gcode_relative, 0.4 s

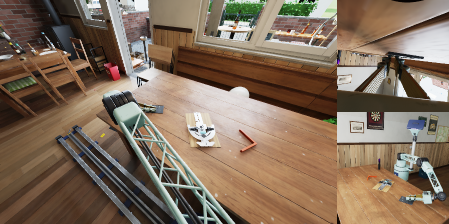R 568 736 785, 57 -77 -29, 80 60 0, 13. Base. Head 32 45. Camera 48 253 1444, 60 38 -71, 54 -84 0

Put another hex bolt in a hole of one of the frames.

G91 G1 X-0.1 Y0.2 Z1.6 A0.3 B0.0 C0.0 S6.6
